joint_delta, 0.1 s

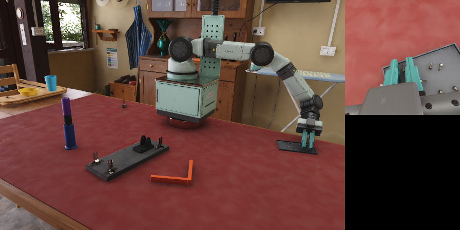R joints -104 85 4 53 -61 70 135, 12 580 783, 78 9 -62, 11 -99 0, 14. Camera 1125 572 1240, -82 -47 -33, -51 86 2

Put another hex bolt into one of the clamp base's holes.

R500500500500500500500486
